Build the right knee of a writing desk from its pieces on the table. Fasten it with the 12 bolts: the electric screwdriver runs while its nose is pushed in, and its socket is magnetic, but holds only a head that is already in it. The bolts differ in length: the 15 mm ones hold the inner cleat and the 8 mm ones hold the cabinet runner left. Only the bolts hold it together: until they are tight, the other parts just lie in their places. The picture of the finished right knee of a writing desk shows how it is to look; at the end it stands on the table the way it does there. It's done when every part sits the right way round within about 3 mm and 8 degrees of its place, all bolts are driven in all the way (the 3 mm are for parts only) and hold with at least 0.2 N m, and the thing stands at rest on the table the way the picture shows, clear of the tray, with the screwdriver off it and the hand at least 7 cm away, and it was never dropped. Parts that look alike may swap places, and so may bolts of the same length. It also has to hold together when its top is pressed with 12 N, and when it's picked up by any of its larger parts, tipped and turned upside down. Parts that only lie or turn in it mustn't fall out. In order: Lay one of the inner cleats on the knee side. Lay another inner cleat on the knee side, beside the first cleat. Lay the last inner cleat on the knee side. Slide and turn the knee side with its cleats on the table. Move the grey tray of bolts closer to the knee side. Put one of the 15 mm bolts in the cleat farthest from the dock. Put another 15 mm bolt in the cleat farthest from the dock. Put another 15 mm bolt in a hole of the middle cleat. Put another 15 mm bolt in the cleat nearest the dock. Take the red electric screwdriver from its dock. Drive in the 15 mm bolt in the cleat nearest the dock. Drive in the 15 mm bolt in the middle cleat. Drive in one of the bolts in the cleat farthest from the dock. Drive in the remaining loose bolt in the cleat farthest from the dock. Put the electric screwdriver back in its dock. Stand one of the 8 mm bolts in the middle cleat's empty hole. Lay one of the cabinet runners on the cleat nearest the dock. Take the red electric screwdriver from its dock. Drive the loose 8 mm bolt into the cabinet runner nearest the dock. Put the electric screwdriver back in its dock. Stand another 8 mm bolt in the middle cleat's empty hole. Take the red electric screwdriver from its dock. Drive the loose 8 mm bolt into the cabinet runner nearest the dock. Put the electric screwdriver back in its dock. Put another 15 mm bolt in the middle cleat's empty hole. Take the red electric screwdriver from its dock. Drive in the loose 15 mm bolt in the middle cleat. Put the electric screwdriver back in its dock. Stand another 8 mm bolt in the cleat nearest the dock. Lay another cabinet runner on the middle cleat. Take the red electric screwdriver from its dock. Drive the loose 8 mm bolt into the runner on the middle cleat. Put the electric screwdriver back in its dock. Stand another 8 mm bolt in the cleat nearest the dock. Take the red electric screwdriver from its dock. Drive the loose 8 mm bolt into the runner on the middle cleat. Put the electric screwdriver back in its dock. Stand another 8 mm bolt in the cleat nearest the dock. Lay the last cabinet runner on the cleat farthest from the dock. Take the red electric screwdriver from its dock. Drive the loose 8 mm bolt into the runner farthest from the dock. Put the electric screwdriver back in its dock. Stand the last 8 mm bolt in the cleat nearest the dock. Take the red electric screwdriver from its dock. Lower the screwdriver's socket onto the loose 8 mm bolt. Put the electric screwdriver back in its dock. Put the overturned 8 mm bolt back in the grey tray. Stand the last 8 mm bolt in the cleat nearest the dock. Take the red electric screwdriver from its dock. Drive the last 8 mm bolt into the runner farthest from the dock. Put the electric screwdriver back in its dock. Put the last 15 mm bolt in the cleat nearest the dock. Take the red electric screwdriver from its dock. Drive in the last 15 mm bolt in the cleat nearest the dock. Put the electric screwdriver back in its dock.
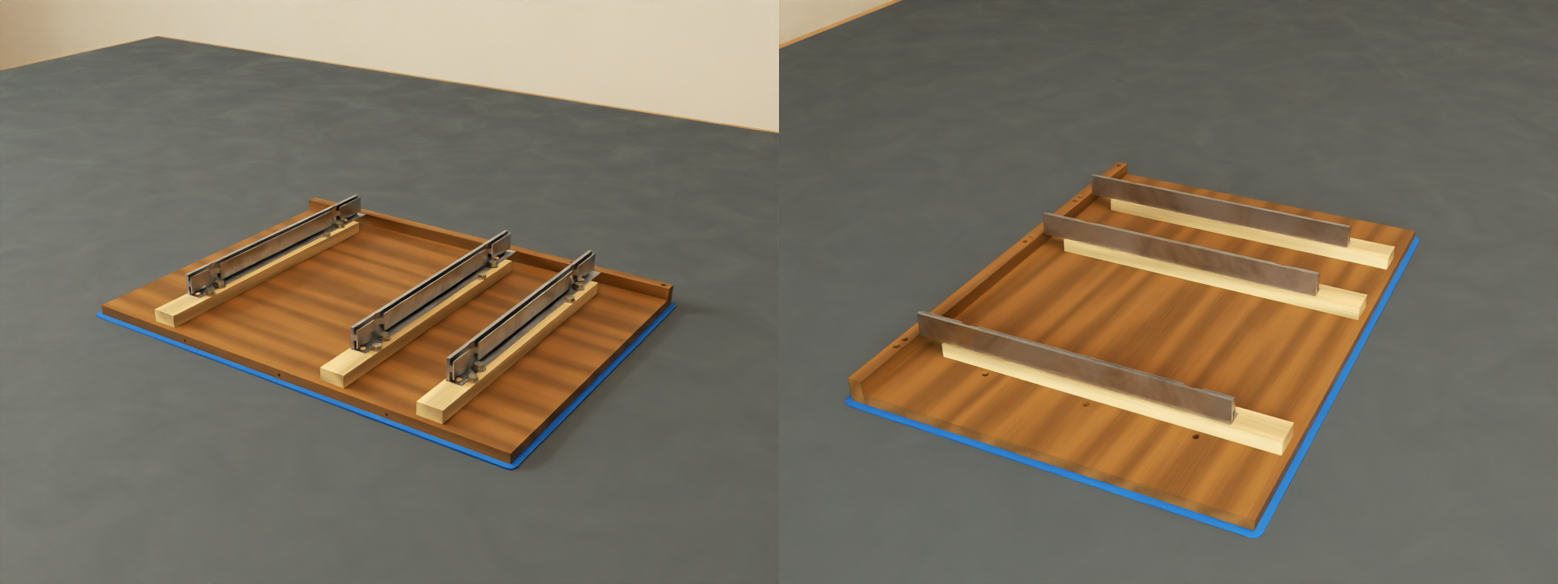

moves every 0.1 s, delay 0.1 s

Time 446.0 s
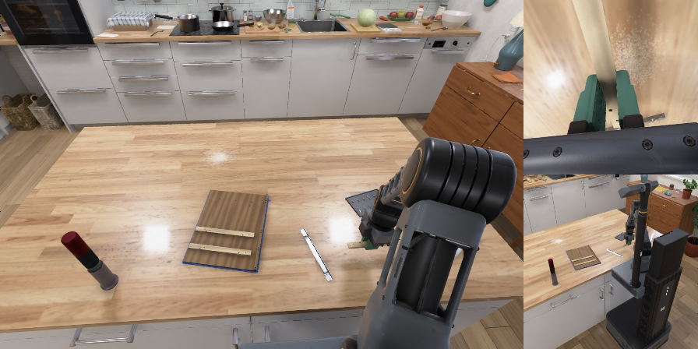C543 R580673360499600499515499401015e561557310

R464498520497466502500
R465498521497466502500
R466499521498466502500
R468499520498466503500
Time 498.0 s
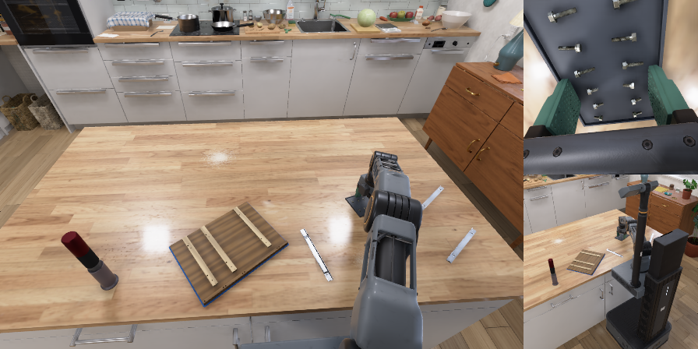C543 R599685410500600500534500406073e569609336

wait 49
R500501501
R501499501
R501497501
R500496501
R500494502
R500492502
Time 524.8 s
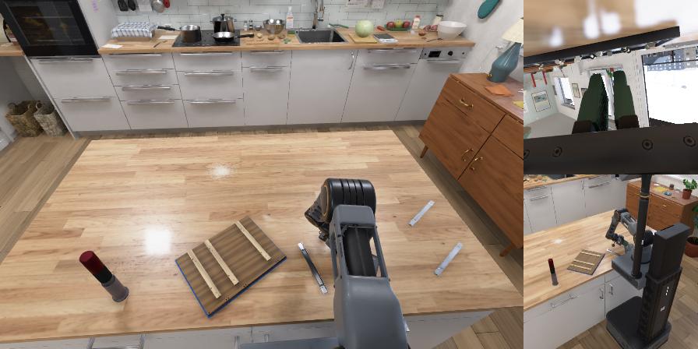C543 R583697361569550447561500580010e545602340

R522505484
R516507487
R510508491
R504507496
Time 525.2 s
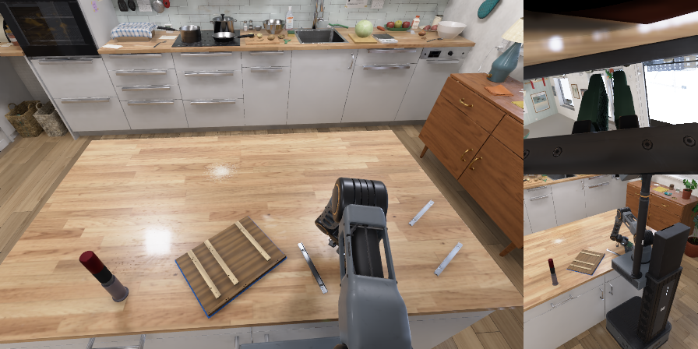C543 R591700355569550447561500579010e550601339

R501506499500499500500
hold
R500501500
hold
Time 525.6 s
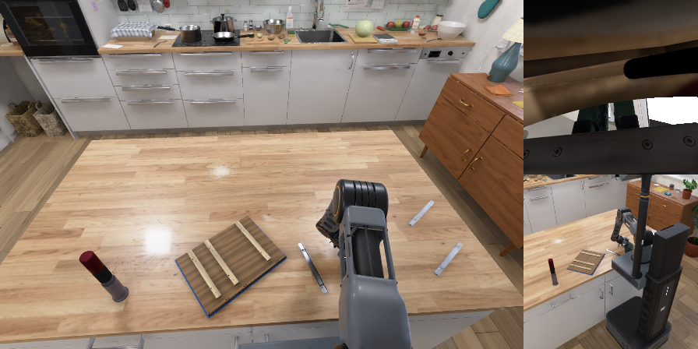C543 R592702354569550448560500580010e551603340

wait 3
R500499501
R500499502500500500490
hold
R500500500
hold
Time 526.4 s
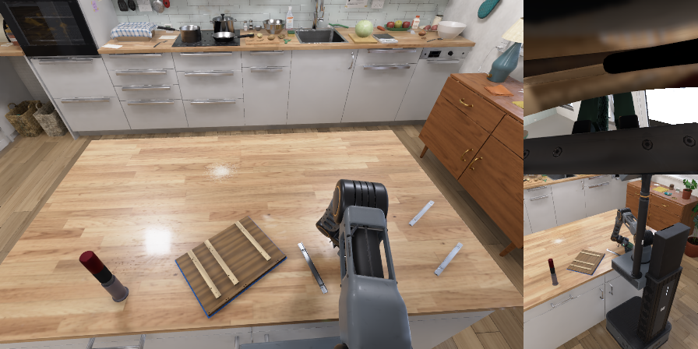C543 R592702355569550448560500580010e551603340

hold
hold
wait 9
R500496500
R499488500
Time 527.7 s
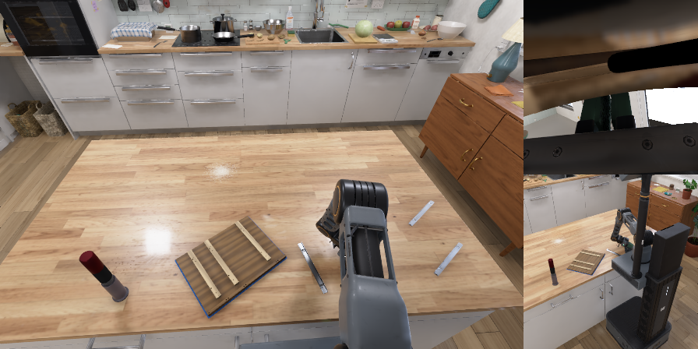C543 R592701355569550448560500580006e551603340

R496480502501500500500
R487476504502500499500
R475479507505500498500
R461488511511500497500
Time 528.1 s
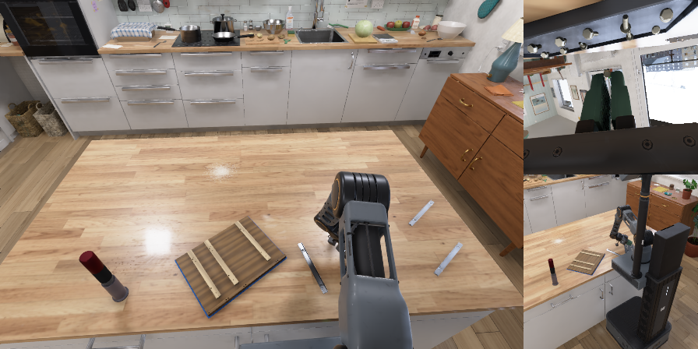C543 R588693356570551449560497580006e549596338

R452496514517501496500
R449499516522504495500
R450500517525507496500
R450501518528510498500
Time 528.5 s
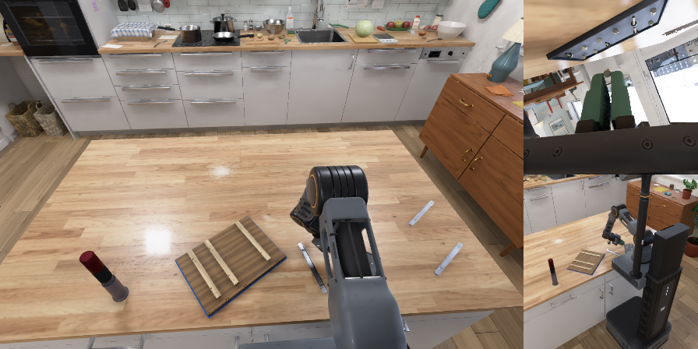C543 R567691362572558462561472574006e536590337

R451501519530512499500
R450502517530515500500
R450503515530517502500
R451502514529518503500
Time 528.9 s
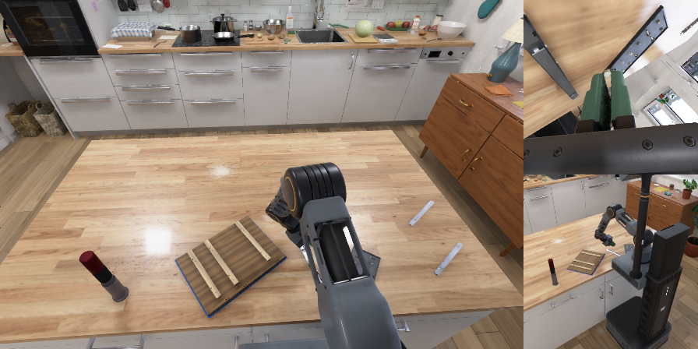C543 R546691369567570477572445542006e524587334

R453501514529519505500
R456501515528520506500
R457500516527522507500
R456498515525522509500
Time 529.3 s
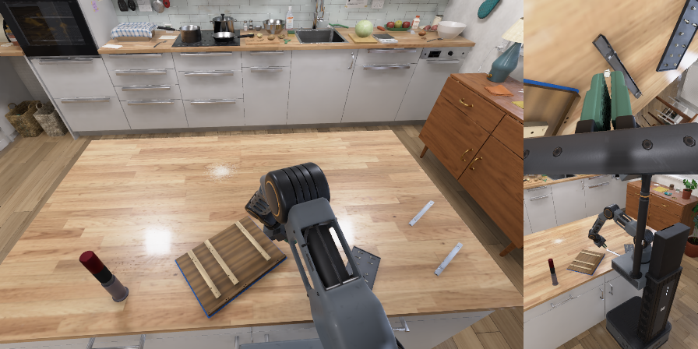C543 R528692375559580490581441500006e515585331

R454498515524522510500
R452499515523523511500
R451500516521523512500
R448500516520521513500
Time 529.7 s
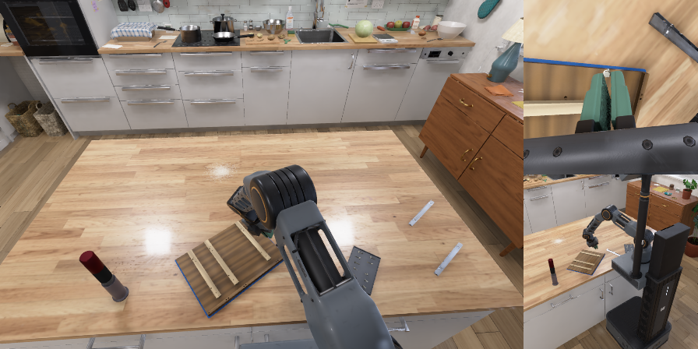C543 R505691382544590504578464448006e509585328

R447500515518518513500
R449502514514515513500
R456502513511511511500
R468502509507506507500
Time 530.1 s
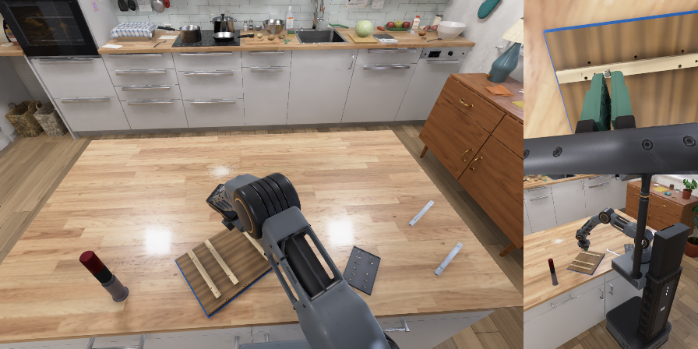C543 R483692388530594517565493424006e502588326

R482501505504502503500
R493501502
hold
R500500500
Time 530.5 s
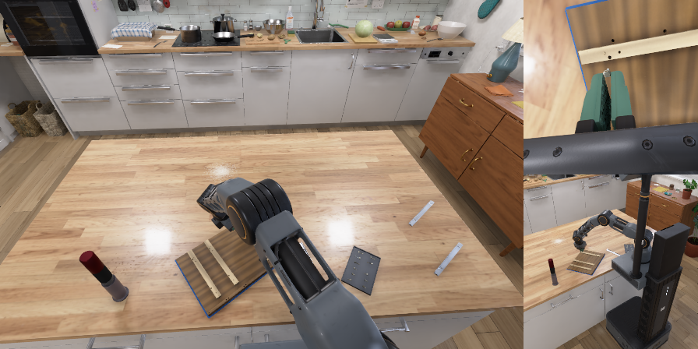C543 R475692390526594521562500422006e499591325

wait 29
R501504501
R503511501
R503515501
R502516502
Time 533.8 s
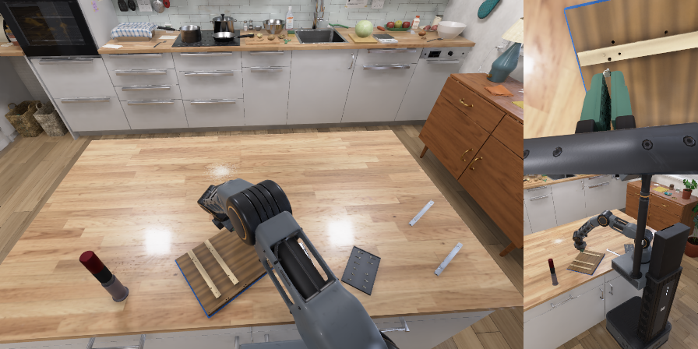C543 R476694390526594521562500422006e498593326

R501513502
R501509501
R501504501
hold
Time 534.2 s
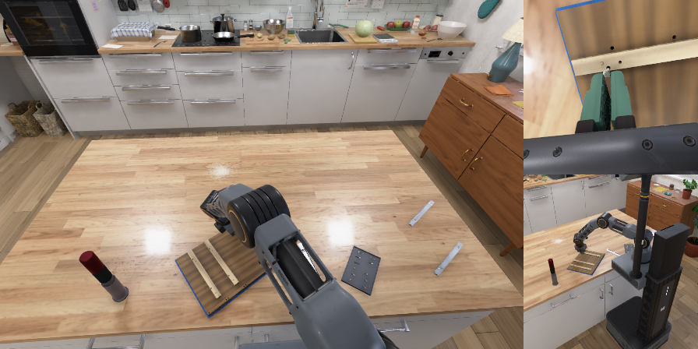C543 R477700391526594521562500422006e498597327

hold
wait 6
R500500499
R500501499
R500502500
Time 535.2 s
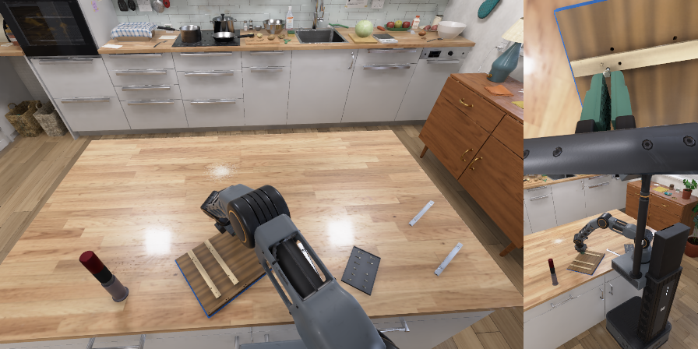C543 R477700391526594521562500422006e498598327

R500503500
R500502500
R500502500
hold
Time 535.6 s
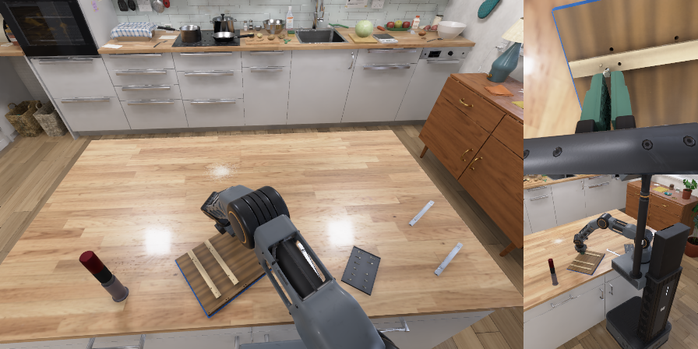C543 R477701391526594521562500422006e498598327

hold
hold
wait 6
R500501501
R500502501
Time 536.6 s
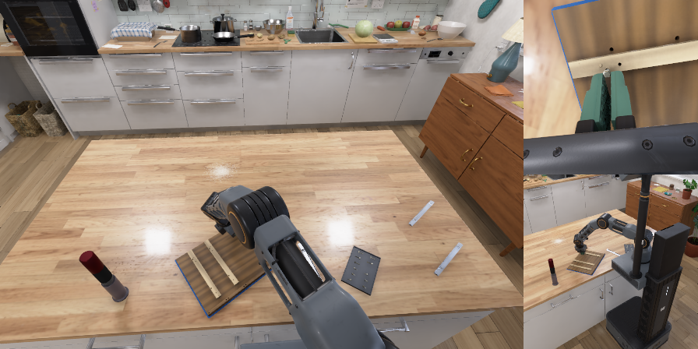C543 R477702391526594521562500422006e498599327

R501503500
R501503500
R500503500
hold
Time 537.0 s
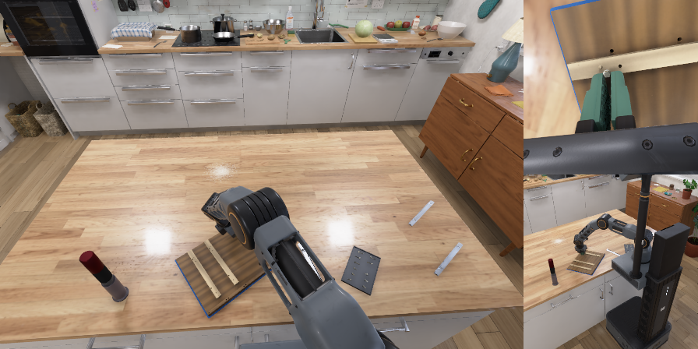C543 R477703391526594521562500422006e498600328

R500501499
R500501499
R500501500
hold
hold
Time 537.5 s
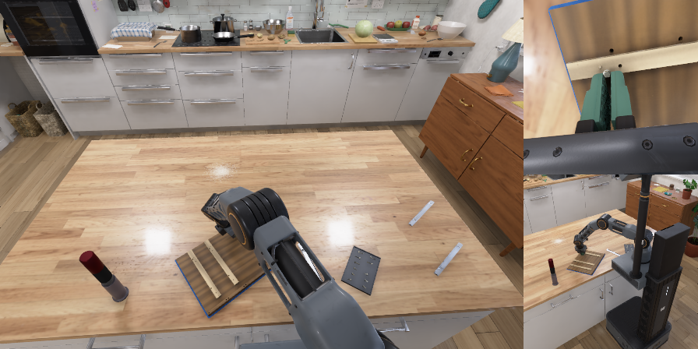C543 R477703391526594521562500422006e498600328

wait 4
R500501500500500501514
R500501500500500501510
hold
hold
hold
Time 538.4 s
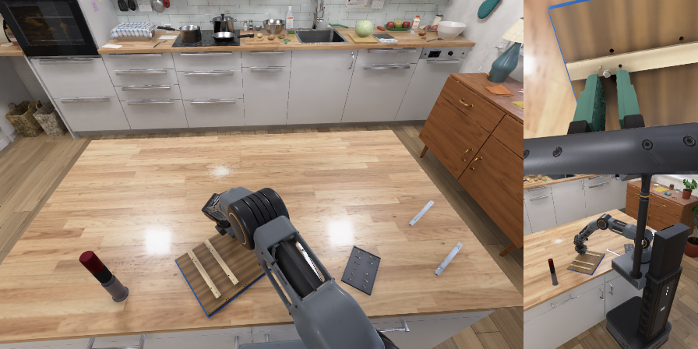C543 R477703391526594521562501422016e498600328

hold
hold
hold
hold
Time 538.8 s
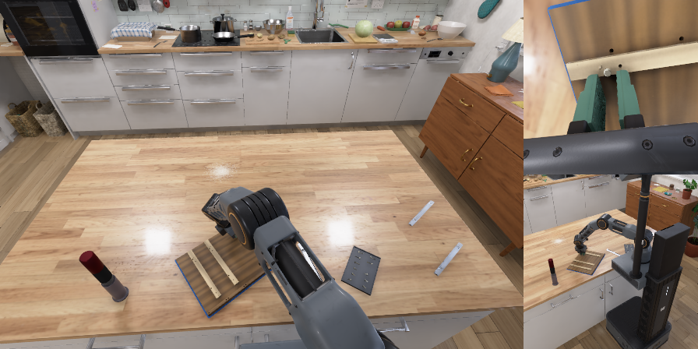C543 R477703391526594521562501422016e498600328

hold
hold
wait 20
R500498500
R499493499
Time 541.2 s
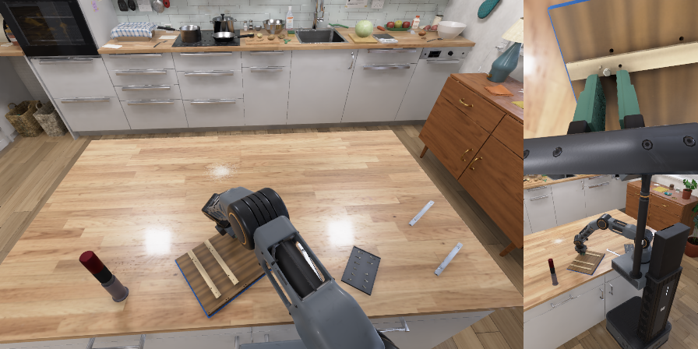C543 R477703391526594521562501422016e498600328

R499486497500500500494
R504479493499501500500
R513478489498502502500
R529487488496505505504
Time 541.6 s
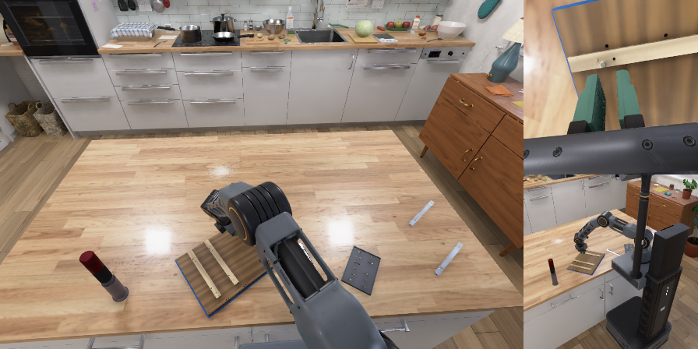C543 R478697389525595520562500421016e499594326

R542498488495508507500
R547502488494509509500
R547502487493510510500
R547502485493512512500
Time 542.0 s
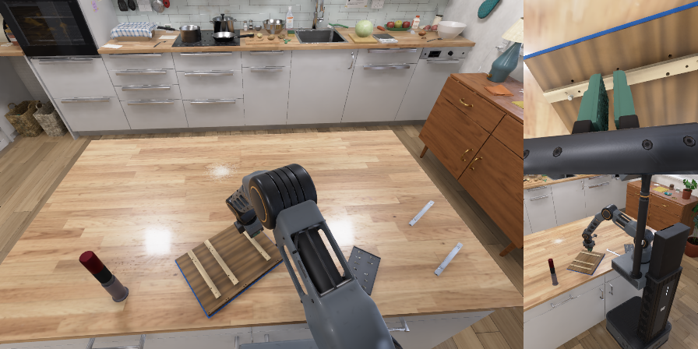C543 R495695384516598510552501415010e509583327

R547502483493513514500
R547502483493514515500
R547502484494514515500
R547501487494514516500
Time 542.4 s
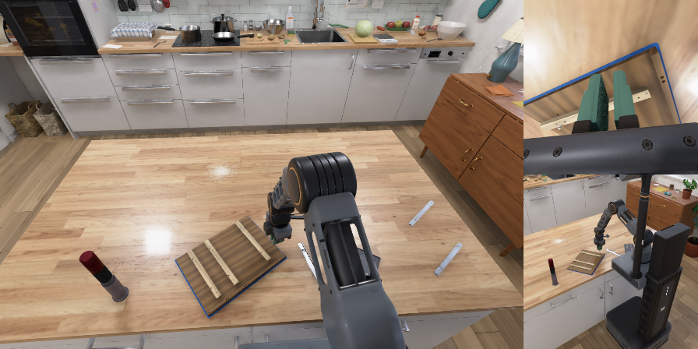C543 R516696377495600499534501406010e525577329

R547500488495515517500
R545500488496516518500
R544500488498516519500
R544498488499515519500
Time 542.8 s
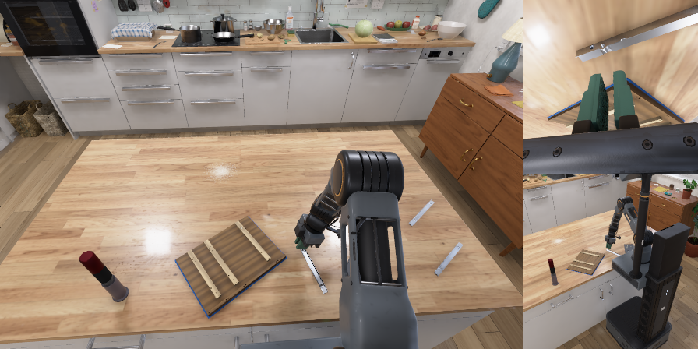C543 R536696371469595497511500401010e544576330

R545497489500515518500
R547499490501515517500
R548501490501515518500
R547501490502514517500
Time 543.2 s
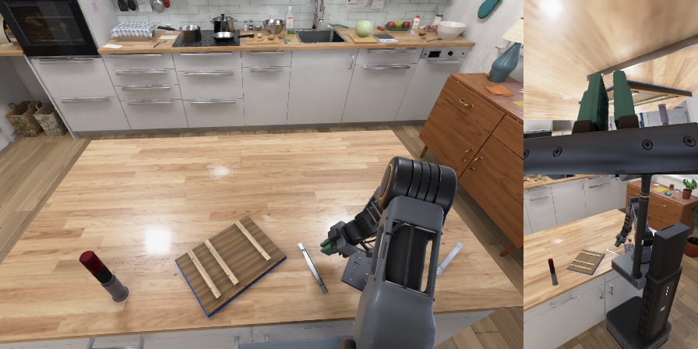C543 R556695367444583508487501401010e565579327

R545501489503514516500
R547501489504513515500
R549500489505512514500
R549500489505511512500
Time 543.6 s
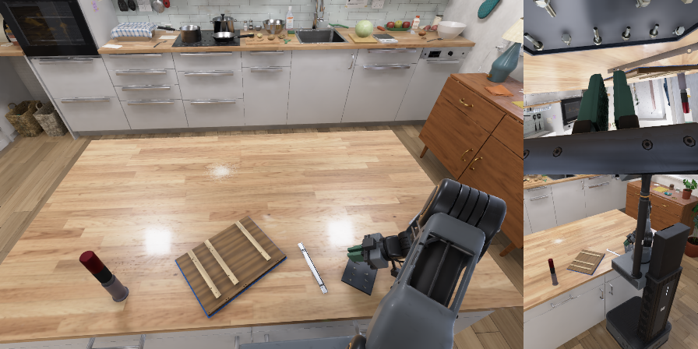C543 R577696362429566525467500406010e584587320

R547500488505510511500
R544501487504509509500
R540502488503508507500
R529502491502504504500
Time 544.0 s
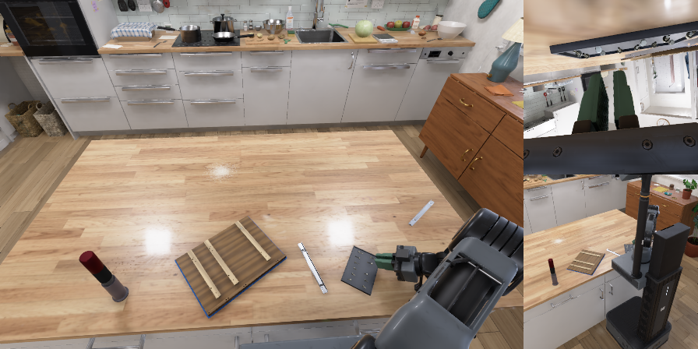C543 R597696357425553540453500412010e598596311

R518501494501502502500
R509501497
hold
hold
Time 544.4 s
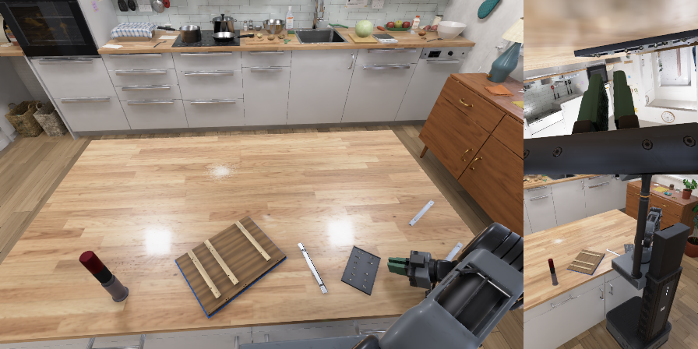C543 R604696354425550543451500413010e603601307

hold
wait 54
R496500502
R490502506
R482504510500501500500
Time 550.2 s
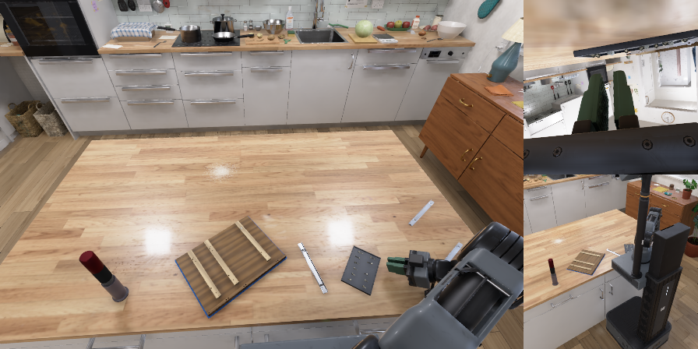C543 R603696355425550543451500413010e603601307

R476505513500502500500
R476506514
R483507511
R491508505
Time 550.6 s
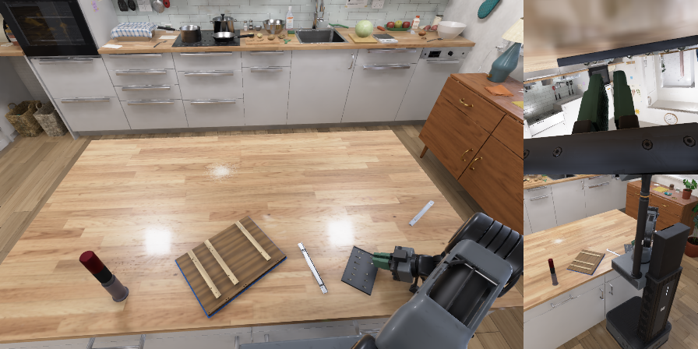C543 R594699360425550544449501414010e599600311

R496507501
R499504500
R500502500
hold
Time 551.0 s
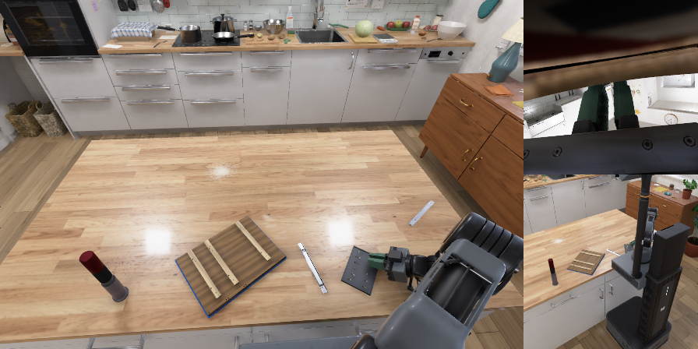C543 R592701361425550544449501414010e598602313

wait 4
R501501499500500500490
hold
hold
hold
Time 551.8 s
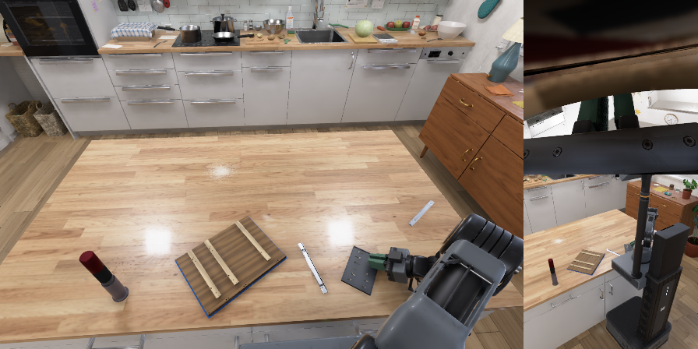C543 R592702361425550544449501414010e599603313

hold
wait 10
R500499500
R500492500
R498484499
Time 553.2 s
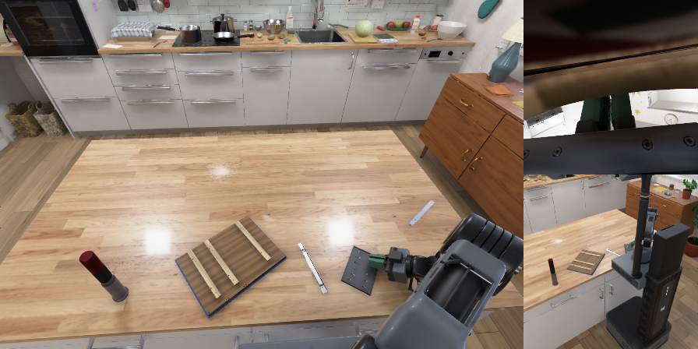C543 R592701361425550544449501414006e599602313

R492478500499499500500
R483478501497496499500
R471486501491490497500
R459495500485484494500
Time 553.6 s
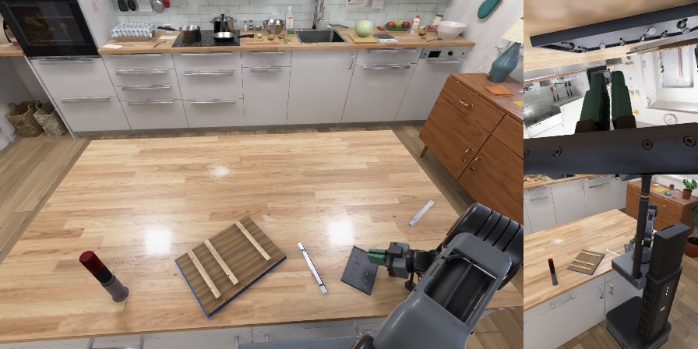C543 R589693361425551542451499413006e596594313

R455500498483480490500
R455502497483478486500
R459502497484479483500
R463501498486479481500
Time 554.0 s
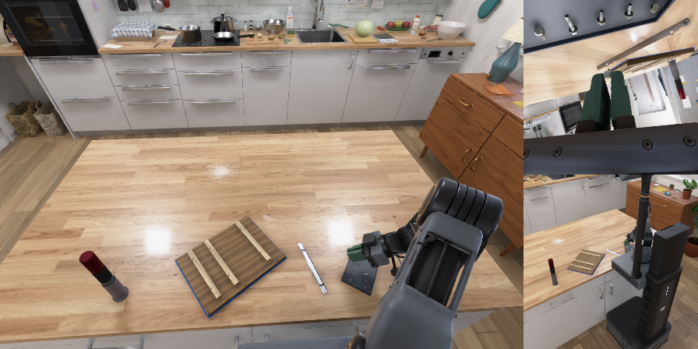C543 R570693360427568506475482405006e581586322

R465500497489479479500
R465500497492480477500
R466500499495480476500
R466500500498480476500
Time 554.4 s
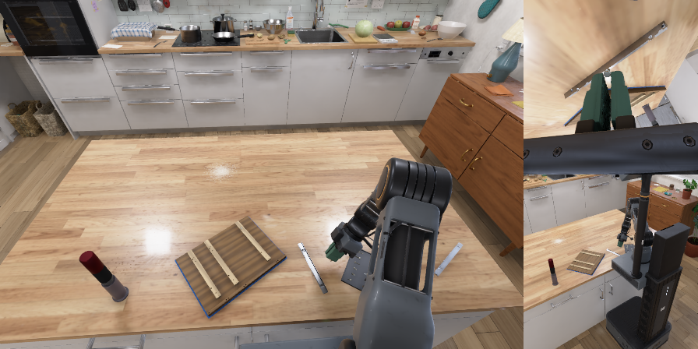C543 R554693359455586474498470405006e562579328

R465499502502480477500
R464498504505479477500
R461498506509479479500
R458499507512478482500
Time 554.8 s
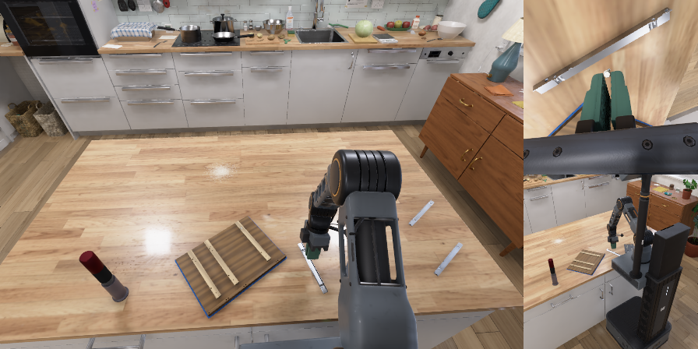C543 R539693360498595468516469406006e540575329

R456498507515479485500
R455497507516480489500
R453498506515481494500
R451499505514483497500
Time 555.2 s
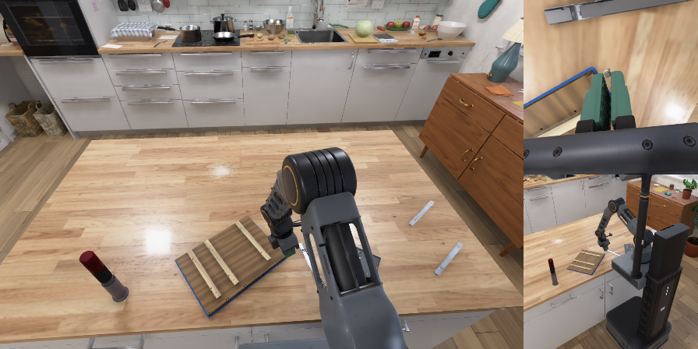C543 R520692363527596493540482410006e520572324

R453500506513485500500
R458501506510487501500
R470502505506492502500
R481501503503496501500
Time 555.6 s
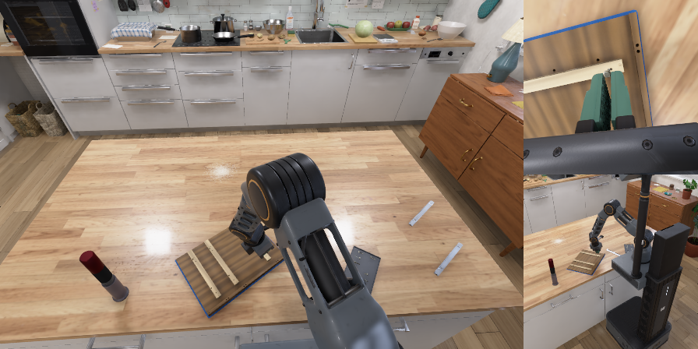C543 R500692365528594517559497420006e508572319

R492500501
R498500500
hold
hold
hold
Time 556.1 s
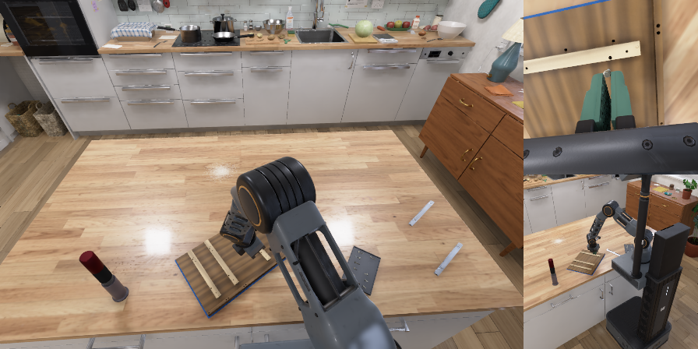C543 R495692366526594521562500422006e505573318

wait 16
R500501500
R501506501
R502511502
R502514502
R503515501501500501500
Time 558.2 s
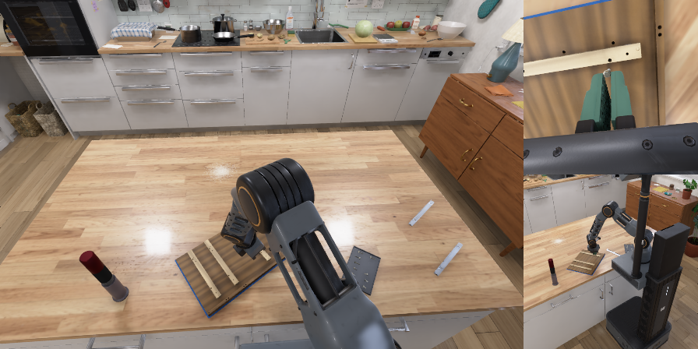C543 R496695366526594521562500422006e505575319

R503513501
R501508501
R500504501
hold
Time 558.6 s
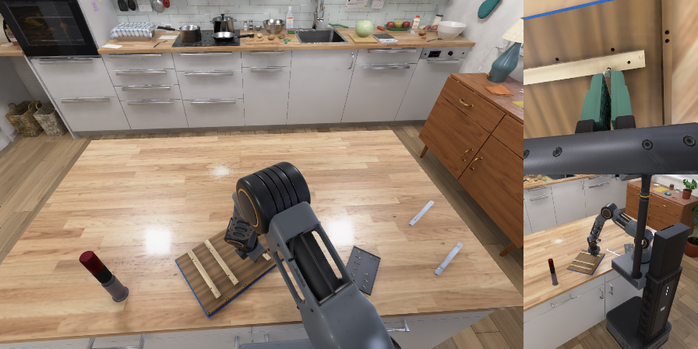C543 R496700367526594521562501422006e504578322

hold
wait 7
R500500499
R500501499
hold
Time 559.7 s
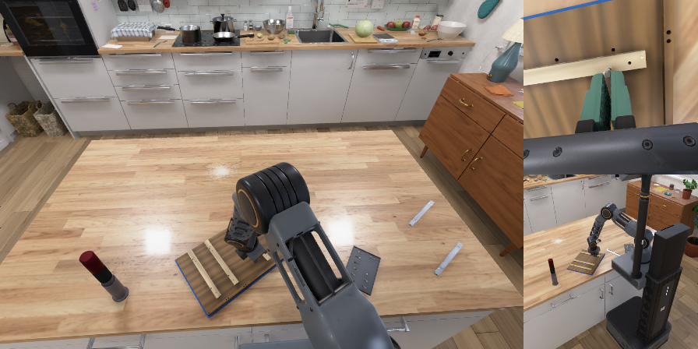C543 R496700367526594521562501422006e504579322

R500502500
R501502500
R501502500
hold
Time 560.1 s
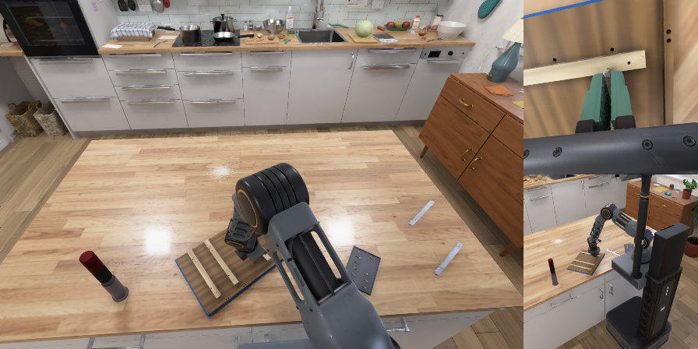C543 R497701367526594521562501422006e504579322

hold
hold
hold
hold
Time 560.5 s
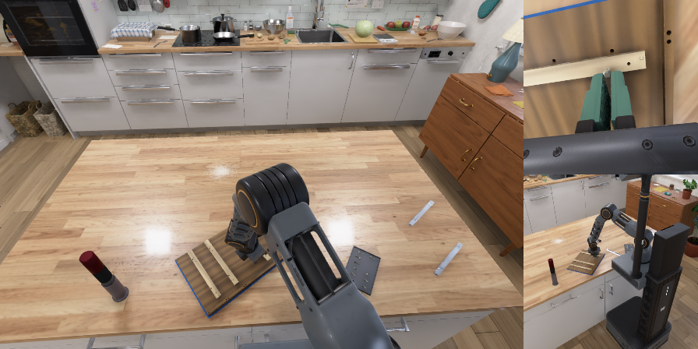C543 R497701366526594521562501422006e504579322

hold
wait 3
R499501501
R499503500
R500503500
